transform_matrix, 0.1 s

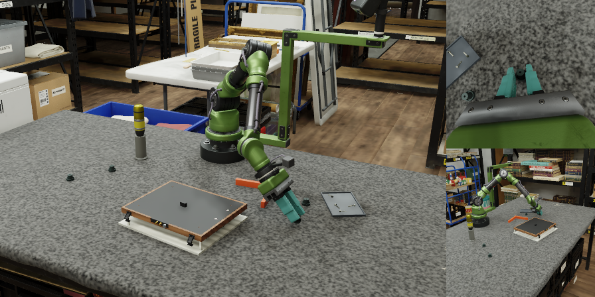R 377 406 38, 6 67 -74, 100 -8 1, 24. Camera 1615 794 731, -84 -41 -36, -44 90 1
matrix: 0.058 0.997 0.059 0.377 0.742 -0.083 0.666 0.406 0.668 0.005 -0.744 0.038; gripper: 0.024

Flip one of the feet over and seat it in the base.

matrix: -0.001 1.000 0.006 0.373 0.828 -0.003 0.561 0.404 0.561 0.006 -0.828 0.038; gripper: 0.000
